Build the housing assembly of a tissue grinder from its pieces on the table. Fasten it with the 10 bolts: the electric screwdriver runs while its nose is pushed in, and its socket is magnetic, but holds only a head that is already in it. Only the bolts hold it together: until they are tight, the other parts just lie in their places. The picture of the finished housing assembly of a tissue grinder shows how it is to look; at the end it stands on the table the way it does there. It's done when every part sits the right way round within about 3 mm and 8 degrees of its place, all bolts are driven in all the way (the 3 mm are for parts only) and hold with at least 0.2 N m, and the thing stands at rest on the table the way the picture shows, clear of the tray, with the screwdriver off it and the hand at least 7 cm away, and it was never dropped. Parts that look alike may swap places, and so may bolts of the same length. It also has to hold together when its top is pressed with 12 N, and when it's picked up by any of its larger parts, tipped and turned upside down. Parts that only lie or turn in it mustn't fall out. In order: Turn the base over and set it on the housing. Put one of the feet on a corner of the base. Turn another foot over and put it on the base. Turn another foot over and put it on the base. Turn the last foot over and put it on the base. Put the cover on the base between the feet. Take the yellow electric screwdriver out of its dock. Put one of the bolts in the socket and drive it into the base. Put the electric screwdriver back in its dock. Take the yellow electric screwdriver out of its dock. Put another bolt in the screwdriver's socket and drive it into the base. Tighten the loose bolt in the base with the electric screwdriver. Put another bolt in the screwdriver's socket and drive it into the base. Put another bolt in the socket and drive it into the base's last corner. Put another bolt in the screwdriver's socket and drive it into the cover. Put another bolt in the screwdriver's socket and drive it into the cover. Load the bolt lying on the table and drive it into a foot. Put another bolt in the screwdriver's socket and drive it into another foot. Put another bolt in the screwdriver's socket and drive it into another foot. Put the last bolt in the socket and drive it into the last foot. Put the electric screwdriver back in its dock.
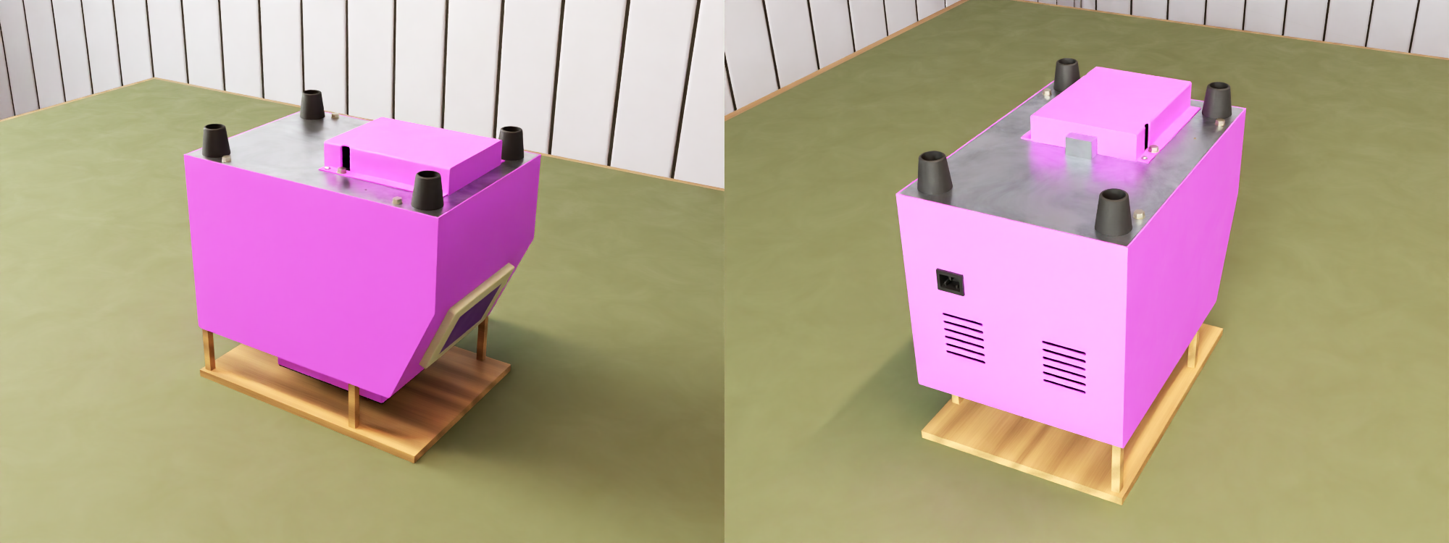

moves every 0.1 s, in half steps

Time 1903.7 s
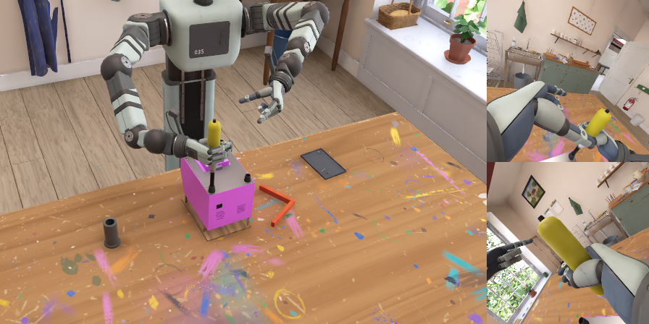C539 R505725537593494535535499406000t511547597i517537602m504533600r490536601e420709600 L518702545417534456453499589061t512511603i513411604m505463562r492466555e567683657

R499498508
hold
R500496504
R502496502
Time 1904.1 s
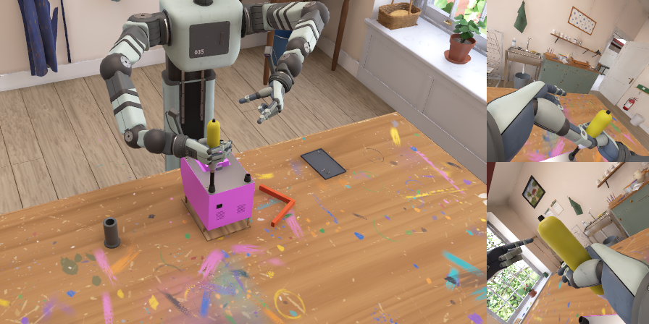C539 R505725538593494535535498406000t511547597i517537602m504533600r490536601e420708600 L518702545417534456453499589061t512511603i513411604m505463562r492466555e567683657

R502496502
R502496502
R502496502
hold
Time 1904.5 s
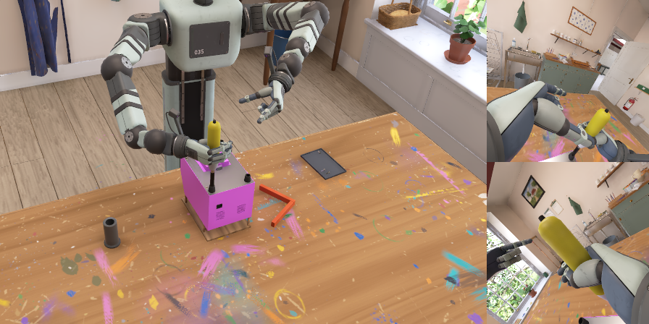C539 R505725537593494535535499406000t512547597i517537602m504533600r490536601e420709600 L518702545417534456454499589061t512511603i513411604m505463562r492466555e567683657

R501498506
hold
R499498508
R499496508
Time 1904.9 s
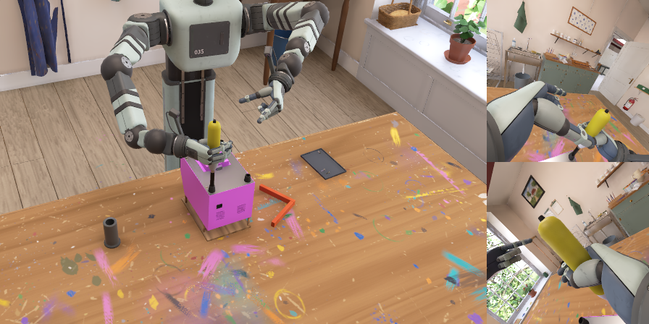C539 R505725537593494535535499406000t512547597i517537602m504533600r490536601e420709600 L518702545417534456453499589061t512511603i513411604m505463562r492466555e567683657

R499496508
hold
R500498504
R502496502
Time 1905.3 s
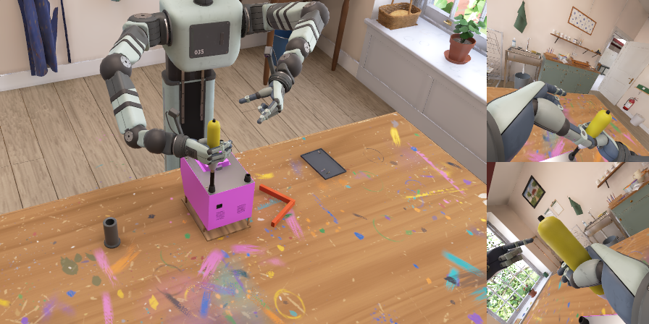C539 R505725538593494535535498406000t511547597i517537602m504533600r490536601e420708600 L518702545417534456454499589061t512511603i513411604m505463562r492466555e567683657

hold
R502498502
R502496500
hold
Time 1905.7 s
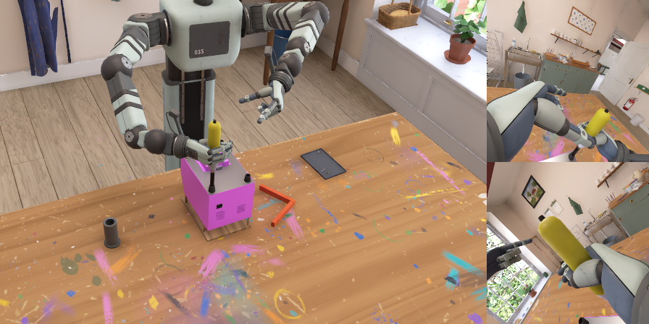C539 R505725537593494535535499406000t512547597i517537602m504533600r490536601e421709600 L518702545417534456453499589061t512511603i513411604m505463562r492466555e567683657

R499498506
R499498508
hold
hold
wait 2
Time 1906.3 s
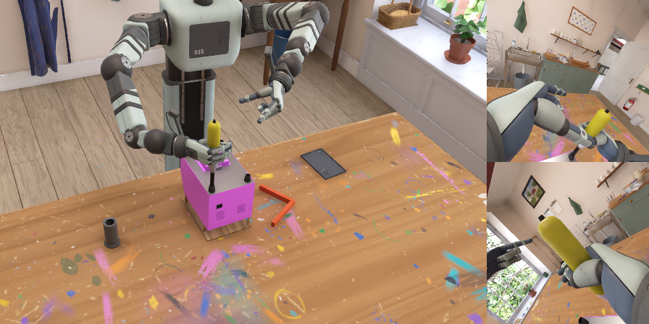C539 R505725537593494535535499406000t512547597i517537602m504533600r490536601e420709600 L518702545417534456453499589061t512511603i513411604m505463562r492466555e567683657

hold
hold
hold
hold
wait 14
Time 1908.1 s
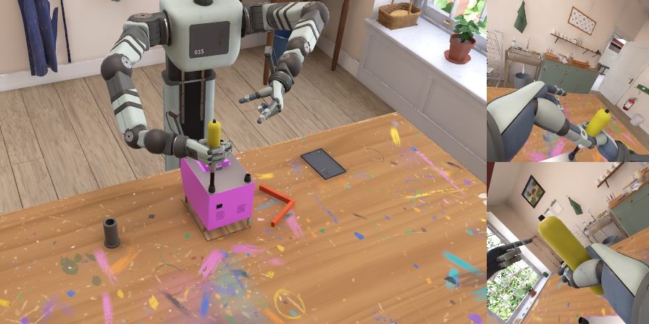C539 R505725537593494535535499406000t512547597i517537602m504533600r490536601e420709600 L518702545417534456453499589061t512511603i513411604m505463562r492466555e567683657

hold
hold
hold
hold
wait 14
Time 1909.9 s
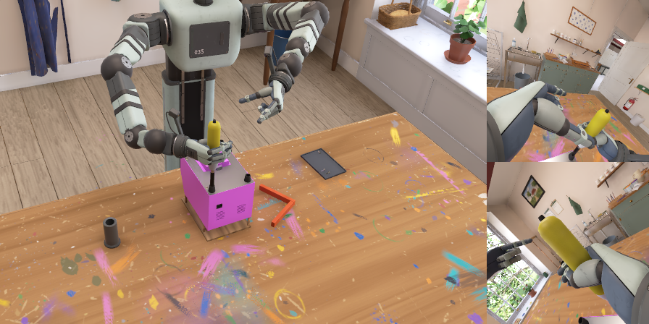C539 R505725537593494535535499406000t512547597i517537602m504533600r490536601e420709600 L518702545417534456453499589061t512511603i513411604m505463562r492466555e567683657

hold
hold
hold
hold
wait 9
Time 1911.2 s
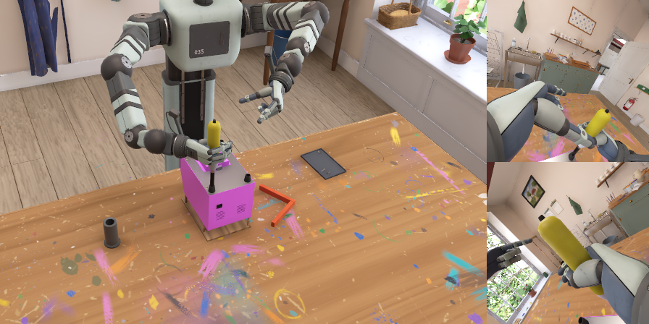C539 R505725537593494535535499406000t512547597i517537602m504533600r490536601e420709600 L518702545417534456453499589061t512511603i513411604m505463562r492466555e567683657

hold
hold
hold
Rt505517489
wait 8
Ri498485492
hold
hold
Rr500499500
Ri498483490
hold
Rt505516490r501498499
Ri498484491
hold
hold
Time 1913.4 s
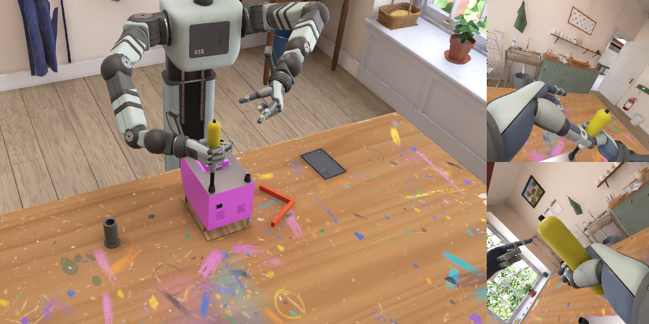C539 R505725537593494535535499406000t511547597i517538603m504533600r490536601e420709600 L518702545417534456453499589061t512511603i513411604m505463562r492466555e567683657

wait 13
Ri498483490
hold
hold
hold
hold
hold
hold
hold
Rt505516491
hold
hold
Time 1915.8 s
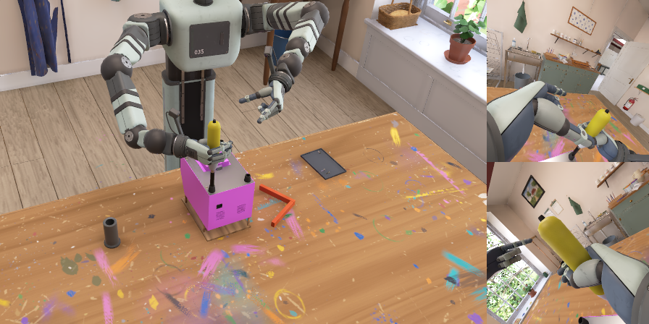C539 R505725537593494535535499406000t511547597i517537603m504532600r490536601e420709600 L518702545417534456453499589061t512511603i513411604m505463562r492466555e567683657

hold
hold
hold
hold
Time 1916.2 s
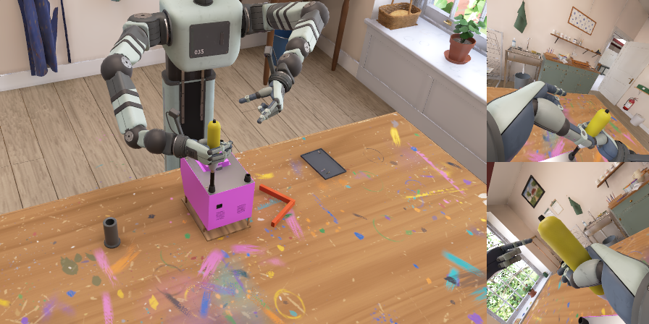C539 R505725537593494535535499406000t511547597i517537603m504533600r490536601e420709600 L518702545417534456453499589061t512511603i513411604m505463562r492466555e567683657

Rt506516490
hold
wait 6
Rt506516491
hold
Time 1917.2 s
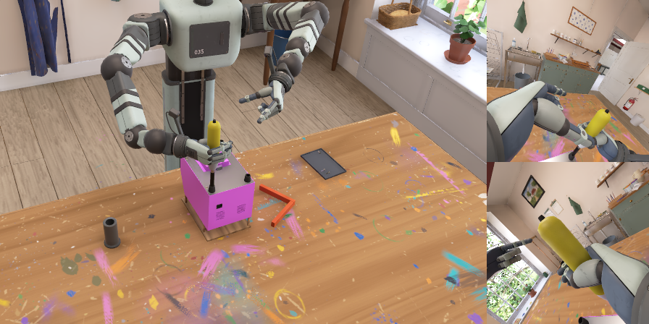C539 R505725537593494535535499406000t511547597i517537603m504533600r490536601e420709600 L518702545417534456453499589061t512511603i513411604m505463562r492466555e567683657

hold
hold
hold
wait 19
Rr500499499 L498500502t500497501i500508502
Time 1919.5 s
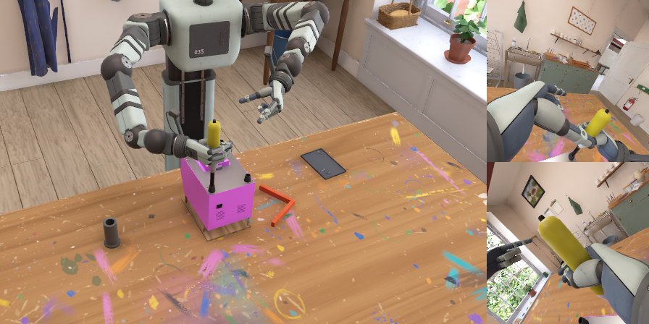C539 R505725537593494535535499406000t511547597i517537603m504533600r490536601e420709600 L518702545417534456453499589061t512511603i513411604m505463562r492466555e567683657

R501500506 L494502501t500493502i500512502
L488504497t500490501i500513501
R500504504 L481506494t500489501i500505500
R500506504 L475510491t500490500i500503500
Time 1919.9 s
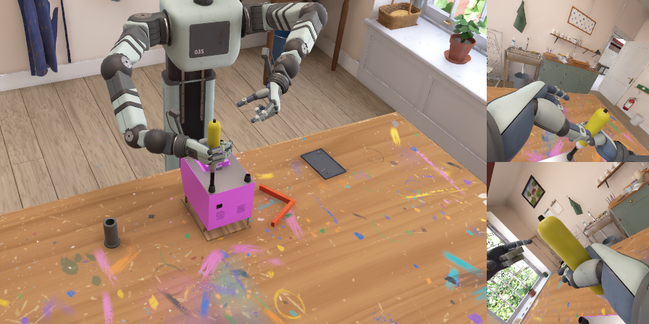C539 R505725538593495535535498406000t511547597i517537603m504533600r490536601e420709600 L515703544417534456454500589044t512500605i513424605m505463562r492466555e565683656

R500506504 L475512489t500501500i500502500
L473512489t500498500i500508500m500500499r500500499
L475510489t501493501i501512500m500500497r500500497
L473510489t501490500i501511499
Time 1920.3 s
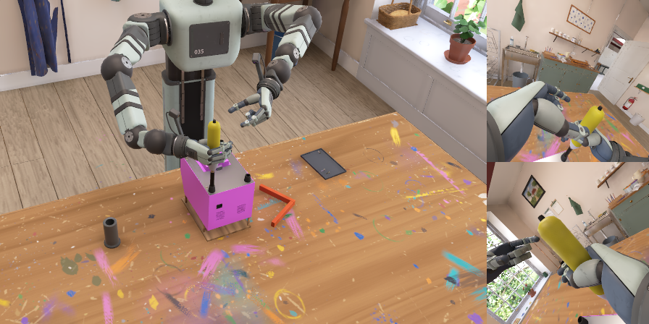C539 R505726538593495535535498406000t511547597i517537603m504533600r490536601e420709600 L509706541416534456454499589036t513496605i513432606m505463561r492466554e561685652

L473510489t500490499i500507499m500500497r500500498
L475510491t499502499i499491500m500500503r500500503
L477510490
R500504504 L481508492i500492500m500500503
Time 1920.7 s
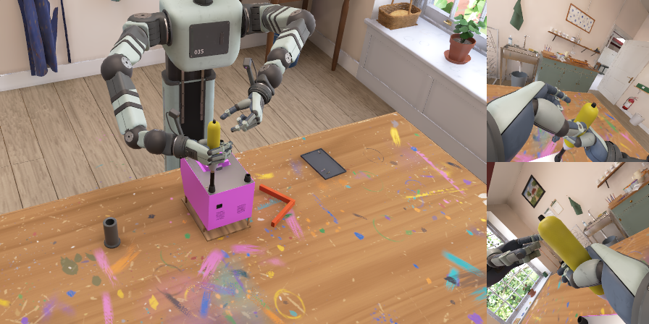C539 R505726538593495535535498406000t511547597i517537603m504533600r490536601e420709600 L503708538417534456454499589032t512492605i512430605m505463562r492466555e556687649

L485506496
L492502501
Rr500500501 L498500502
Ri498483490
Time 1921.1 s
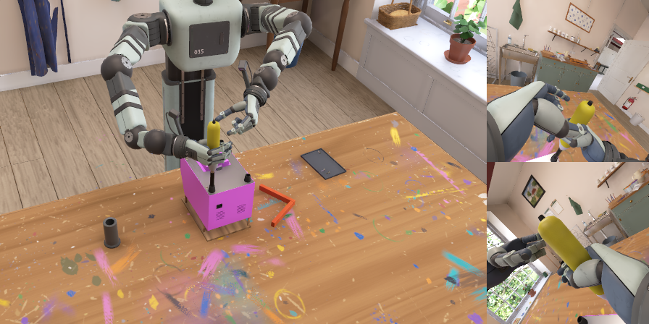C539 R505726538593495535535498406000t511547597i517537603m504533600r490537601e420709600 L501709537417534456453499589036t512494605i513428605m505463562r492466556e554688648

Rr500499500
Rr501497498
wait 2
Rr500499500
hold
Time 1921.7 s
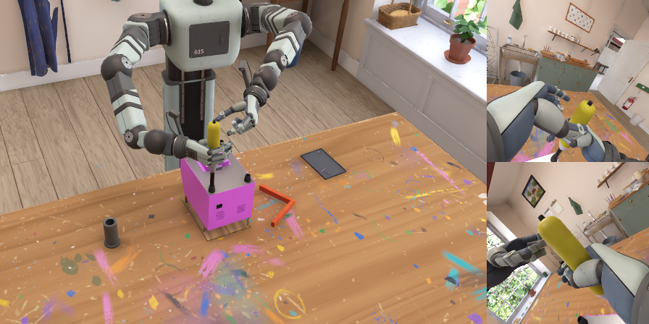C539 R505726538593495535535498406000t512547597i517537603m504533600r490536601e420709600 L501709537417534456453499589036t512494605i513428605m505463562r492466556e554688648

hold
hold
hold
hold
Rr501498499
hold
hold
hold
Rr500499499
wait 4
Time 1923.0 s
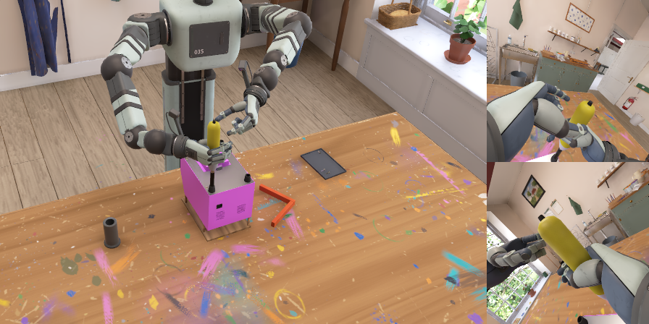C539 R505726538593495535535498406000t512547597i517537603m504533600r490536601e420709600 L501709537417534456453499589036t512494605i513428605m505463562r492466556e554688648

hold
hold
Rr499500500
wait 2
Rr501499500
hold
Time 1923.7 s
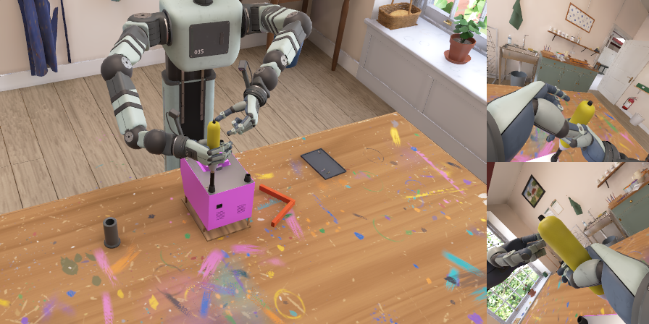C539 R505726538593495535535498406000t512547597i517537603m504533600r490537601e420709600 L501709537417534456453499589036t512494605i513428605m505463562r492466556e554688648

Rr501498500
hold
Rr500498499
hold
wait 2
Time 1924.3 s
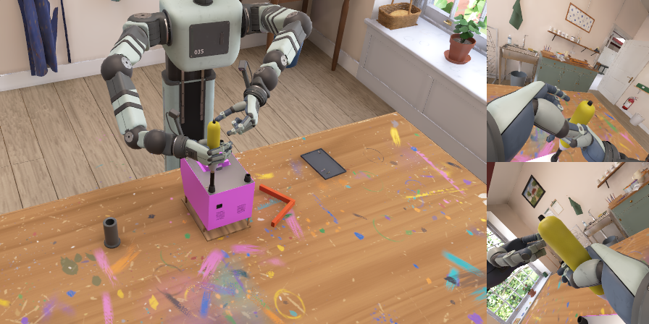C539 R505726537593495535535498406000t512547597i517537603m504533600r490536601e420709600 L501709537417534456453499589036t512494605i513428605m505463562r492466556e554688648

hold
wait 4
Rt505516491
hold
hold
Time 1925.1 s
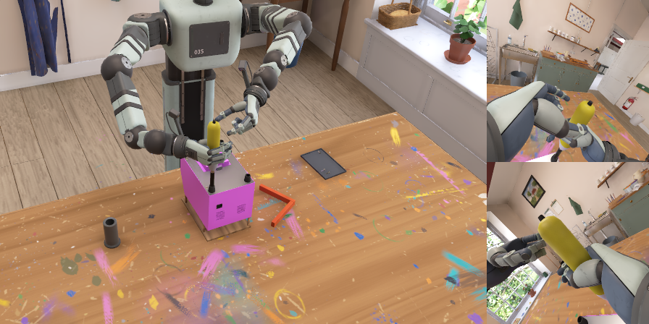C539 R505726538593495535535498406000t511547597i517537603m504533600r490536601e420709600 L501709537417534456453499589036t512494605i513428605m505463562r492466556e554688648

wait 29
Ri498483489
hold
Ri498483490
Ri498485491
hold
hold
hold
hold
hold
hold
Ri498485491
Rr501498499
hold
hold
hold
Rr500499500
hold
hold
Rr501497499
hold
hold
hold
Ri498485492
hold
Ri498485491
Ri498484490r500498499
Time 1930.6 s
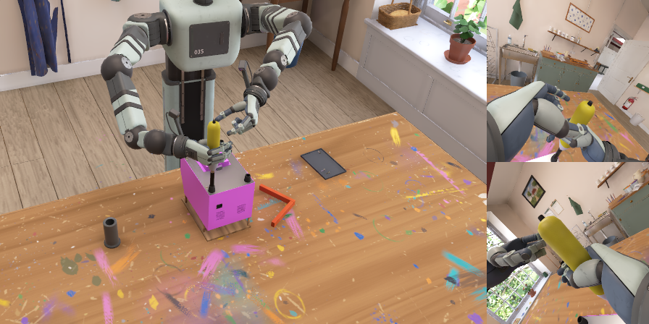C539 R505726537593495535535498406000t511547597i517536602m504533600r490536601e420709600 L501709537417534456453499589036t512494605i513428605m505463562r492466556e554688648

hold
Ri498485491
hold
hold
hold
hold
hold
hold
hold
hold
Ri498486492
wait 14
Rt504516491
hold
Rr501497498
hold
Rr501498499
hold
Rr500499500
Lt501498500i500503500
L498500502t501496500i500505500
Rr501498499 L494504499t501486499i501514499m500500498r500500498
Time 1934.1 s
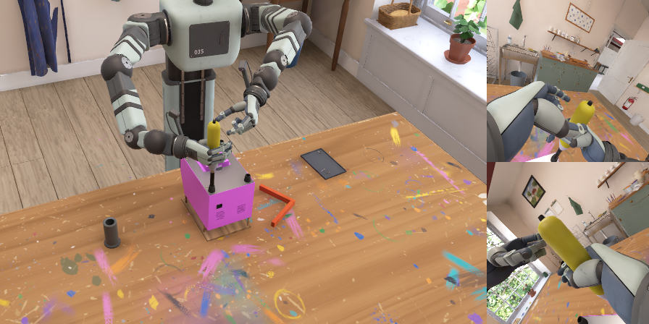C539 R505726538593495535535498406000t511547597i517536602m504533600r490536601e420709600 L501709537417534456453499589033t513492605i513430605m505463562r492466556e553688648

L487506495t502477497i502522497m500500497
L481508494t500502500i500496500m500500501r500500501
L479508494i499488501m500500502r500500501
L481508496t499514501
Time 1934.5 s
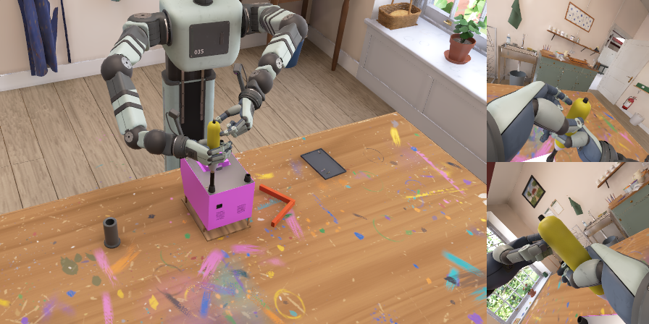C539 R505726537593495535535498406000t511547597i517536602m504533600r490536601e420709600 L497711535416534456454499589023t513485604i513435605m505463562r492466555e550690646

L488506497t499506500
L494504499
L498500502
hold
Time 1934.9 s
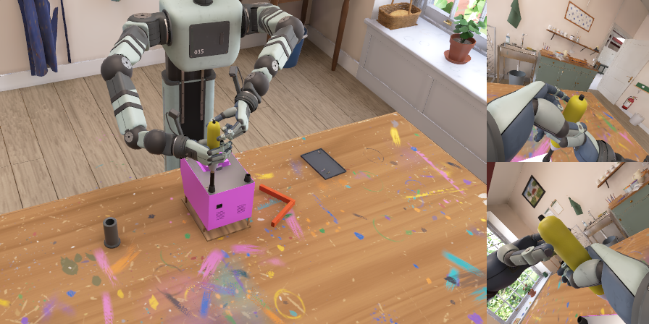C539 R505726537593495535535498406000t511547597i517536602m504533600r491536601e420709600 L495713534417534456454499589032t512491604i513430605m505463563r492466555e548691645

hold
Lt500497500i500503500
Lt500494500i500505500
Li500505500
Lt500495500i500504500
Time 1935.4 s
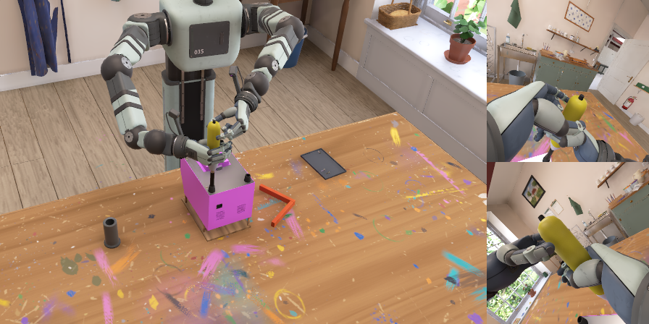C539 R505726537593495535535498406000t511547597i517536602m504533600r491536601e420709600 L495712534417534456453499589025t512487604i513435605m505463563r492466555e548691645

Ri498486492 Lt500494499i500506499m500500499
Lt501483496i501517496m500500497r500500498
Lt502474492i503525492
Lt500503501i500498501m500500501r500500501
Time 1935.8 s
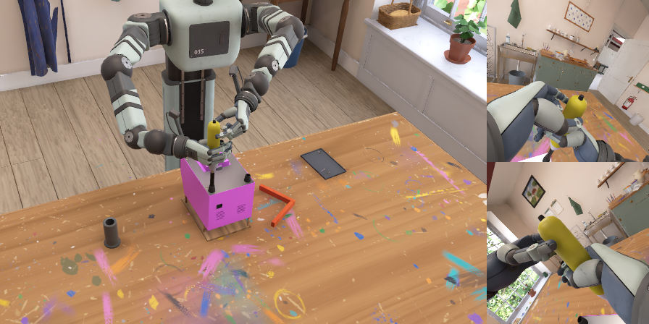C539 R505726537593495535535498406000t511547597i517536602m504533600r491536601e420709600 L495712534417534456453499588018t512482604i513439605m505463561r492466555e548691645

Rt505516490 Lt501494500i501506500r500500501
Lt502479494i503521494m500500499r500500499
Lt504465486i505534486m500500497
Lt504464484i506535483r500500498
Lt504463483i506536482m500500497r500500498
Lr500500498
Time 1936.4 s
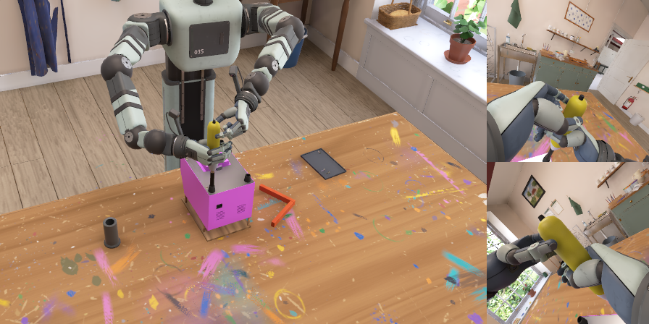C539 R505726537593495535535498406000t512547597i517536602m504533600r491536601e420709600 L495712534417534456453499588015t513480604i513441605m505463558r492466552e548691645

Lm500500497r500500498
Lr500500498
Lm500500498r500500498
Rt505516491 Lm500500498r500500498
Lr500499498
Lm500499498
Lr500499499
Lr500499499
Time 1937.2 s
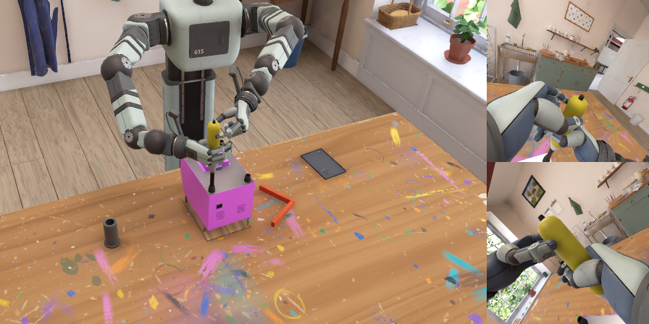C539 R505726537593495535535498406000t512547597i517536602m504532600r491536601e420709600 L495712534417534456453499589016t513480604i513441605m505462553r492465548e548691645

hold
hold
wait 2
R500504504 L500500502
R500506504 L500502502
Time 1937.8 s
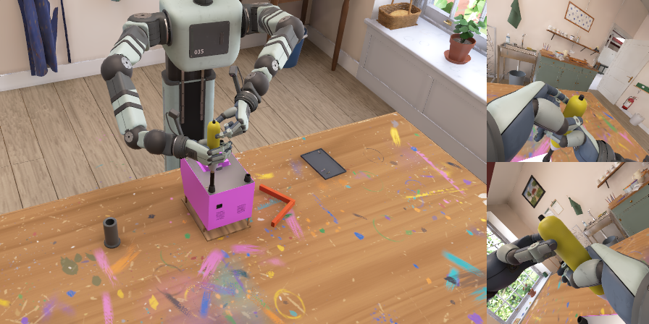C539 R505726537593495535535498406000t512547597i517536602m504532600r491536601e420709600 L495712534417534456453499589016t513480604i513441605m505462553r492464547e548691645

hold
R502506504 L502502504
R502506504
hold
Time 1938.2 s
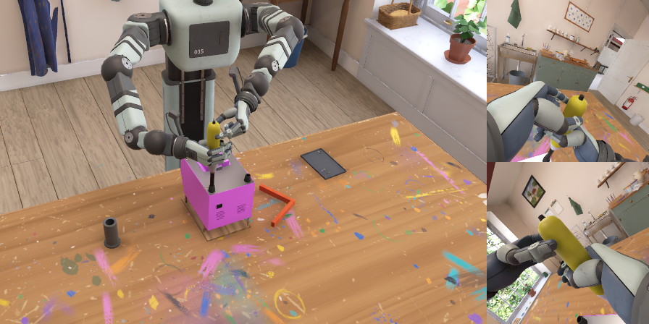C539 R505726537593495535535498406000t512547597i517536602m504532600r491536601e421710600 L495713534417534456453500588016t513480604i513441605m505462553r492464547e548691645

R500506504 L500502504
R500506504
hold
R502506504
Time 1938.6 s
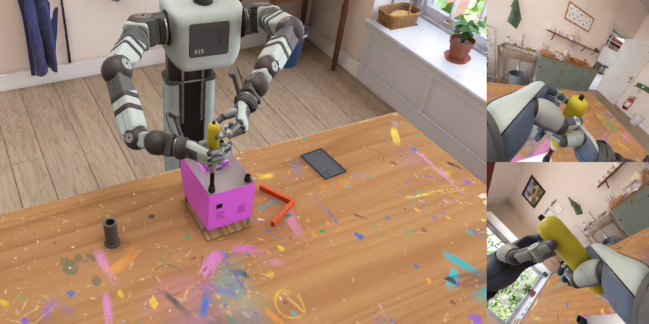C539 R505727537593495535535498406000t512547597i517536602m504532600r491536601e421710600 L495713534417534456453500588016t513480604i513441605m505462553r492464547e548691645

L502502502
hold
R502506504
L500502504
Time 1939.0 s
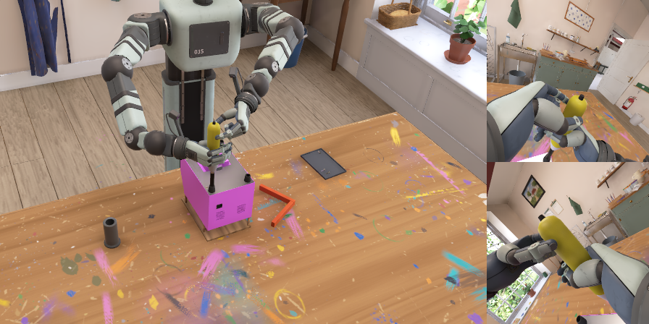C539 R505727537593495535535498406000t512547597i517536602m504532600r491536601e421710600 L495713534417534456453500588016t513480604i513441605m505462553r492464547e548691645

R500506504t505516490i498487493
hold
hold
Ri498486492
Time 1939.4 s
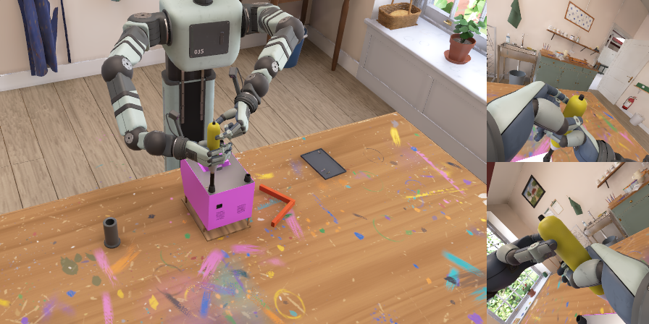C539 R505727537593495535535498406000t512547597i518537603m504533600r491536601e421710600 L495713534417534456453500588016t513480604i513441605m505462553r492464547e548691645

R502506504t505516491
L500502502
R502508504
hold
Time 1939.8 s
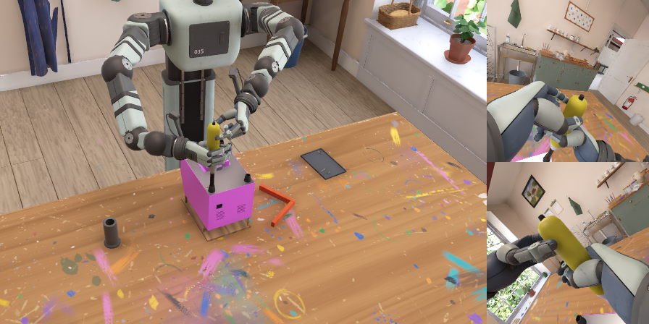C539 R505727537593495535535498406000t512547597i517537602m504532600r491536601e421710600 L495714534417534456453500588016t513480604i513441605m505462553r492464547e548692644

hold
Rr500499499 L500502504
hold
R502506504
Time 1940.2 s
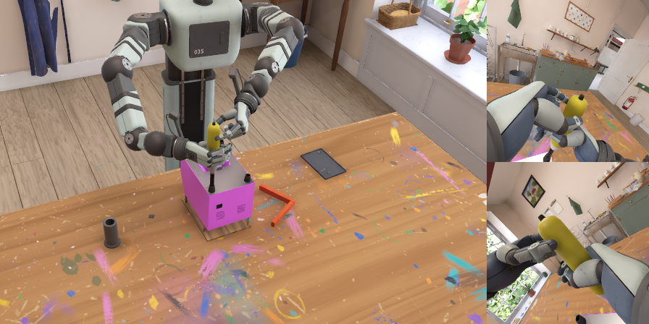C539 R505727537593495535535498406000t512547597i517537602m504532600r490536600e421710600 L495714534417534456453500588016t513480604i513441605m505462553r492464547e548692645

hold
hold
hold
hold
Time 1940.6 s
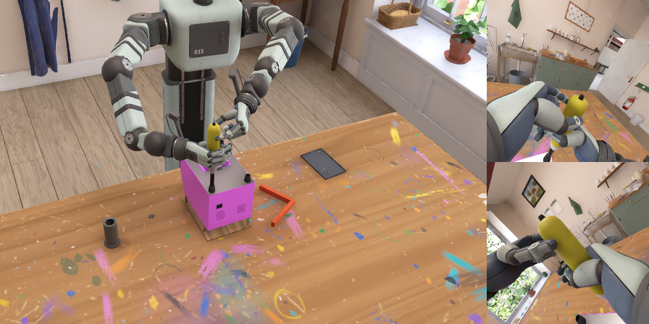C539 R505728537593495535535498406000t512547597i517537602m504533600r490536600e421711600 L495714534417534456453500588016t513480604i513441605m505462553r492464547e548692644

hold
hold
hold
hold
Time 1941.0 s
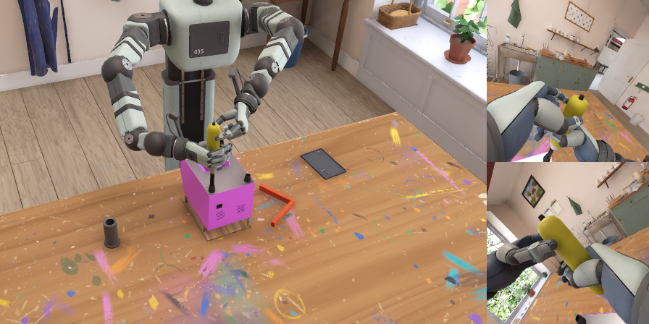C539 R505728537594495535535498406000t512547597i517537602m504533600r490536600e421710600 L495714534417534456453500588016t513480604i513441605m505462553r492464547e548692644

Rr500499500
Rt505516490
hold
Rr501498499
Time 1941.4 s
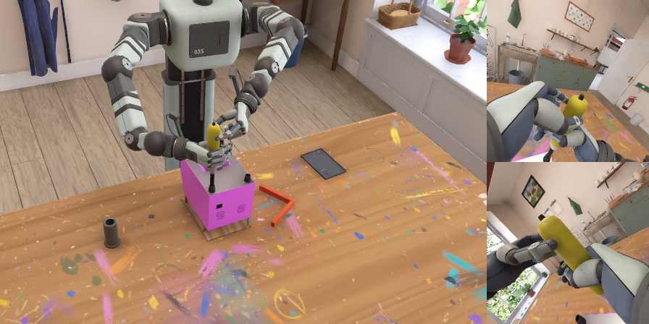C539 R505728537594495535535498406000t512547597i517537602m504533600r490537601e421710600 L495714534417534456453500588016t513480604i513441605m505462553r492464547e548692644

hold
Rt505516491
hold
R502504504 L502498502
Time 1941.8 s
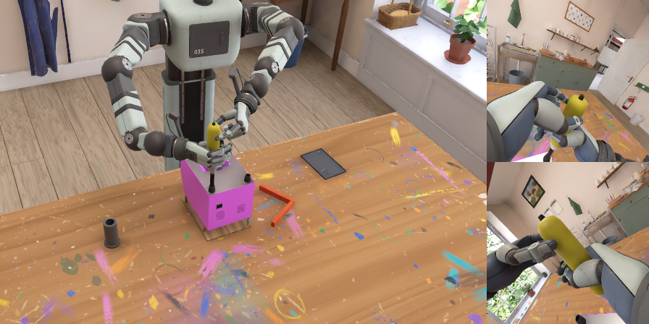C539 R505728537594495535535498406000t512547597i517537602m504532600r490536601e421710600 L495714534417534456453500588016t513480604i513441605m505462553r492464547e548692644

R502502504
R500498504 L500494502
R500496504 L500494504t502476492i503524492
L500494504t500496499i500504499
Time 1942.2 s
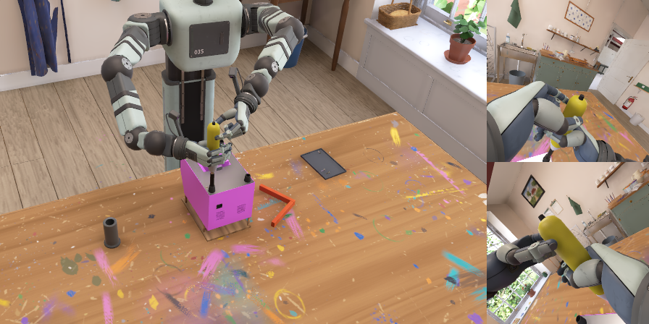C539 R505727537593495535535498406000t512547597i517537602m504533600r490536601e421710600 L495713534417534456453499589016t513480604i513441605m505462553r492464547e548691645

R502498504 L502494504t500501500i501500500
Li501500500
Lt501501500i501500500
hold
